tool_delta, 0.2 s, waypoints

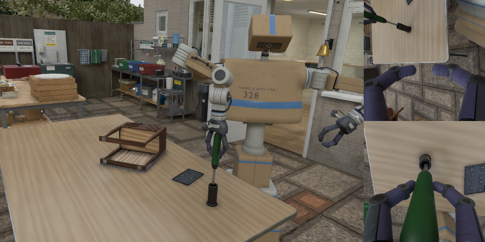R 151 426 1022, 1 100 -1, -66 1 75, 23, tips 0 -20 146, 0 19 146. L 572 373 1038, -70 71 4, 65 61 46, 23, tips 0 20 130, 0 -20 130. Base. Camera 654, 1 28 96, 100 -4 0

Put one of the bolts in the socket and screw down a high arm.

R499502449501500500485t500528486i500460477 L500500500500500500501t500500500i500500500 B500500500
